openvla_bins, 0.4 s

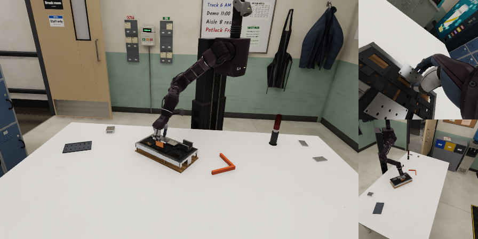R -93 96 1131, -4 91 41, -59 31 -75, 30, tips 12 20 104, 20 62 105, 5 62 105, -9 36 47, -18 35 43. Base. Camera 671, 2 -91 -41

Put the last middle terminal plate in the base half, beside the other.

128 132 130 128 128 128 48 128 128 128 128 128 128 128 128 128 128 128 128 128 128 128 128 128 128
